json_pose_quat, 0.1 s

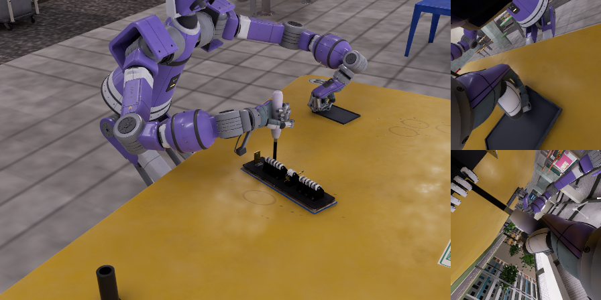R 614 -156 184, 86 50 -6, -50 86 -5, 0, tips 35 64 102, 20 40 65, 5 39 65, -10 37 59. L 494 272 -1, -4 -5 -100, 69 72 -6, 0, tips 18 -41 105, 19 -54 107, 6 -45 63, -10 -43 56. Base. Camera 1275 -1522 905, -49 73 -48, 84 54 -3
{"right": {"position": [0.614, -0.156, 0.184], "rotation": [0.665, -0.206, 0.700, 0.161], "gripper": 0.000, "thumb": [0.035, 0.064, 0.102], "index": [0.020, 0.040, 0.065], "middle": [0.005, 0.039, 0.065], "ring": [-0.010, 0.037, 0.059]}, "left": {"position": [0.494, 0.272, -0.001], "rotation": [0.010, -0.372, -0.928, 0.030], "gripper": 0.000, "thumb": [0.018, -0.041, 0.105], "index": [0.019, -0.054, 0.107], "middle": [0.006, -0.045, 0.063], "ring": [-0.010, -0.043, 0.056]}, "base": [0.000, 0.000, 0.000]}

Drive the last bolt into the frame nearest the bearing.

{"right": {"rotation": [0.663, -0.206, 0.702, 0.160], "thumb": [0.034, 0.065, 0.101], "index": [0.021, 0.047, 0.059], "middle": [0.005, 0.047, 0.059], "ring": [-0.010, 0.044, 0.054]}, "left": {"position": [0.495, 0.274, -0.004], "rotation": [0.010, -0.372, -0.928, 0.028], "thumb": [0.019, -0.044, 0.104], "index": [0.020, -0.051, 0.105]}}
